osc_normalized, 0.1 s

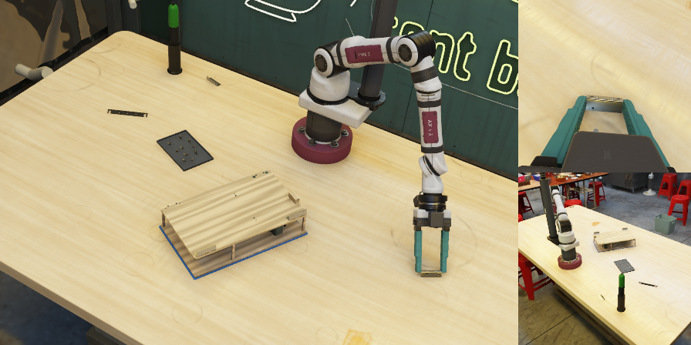R 275 437 16, 54 36 -77, 55 -83 0, 49. Camera 1498 624 1301, -66 -36 -66, -52 85 5

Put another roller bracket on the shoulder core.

[0.000, 0.000, 0.017, 0.000, 0.000, 0.000, 0.03]
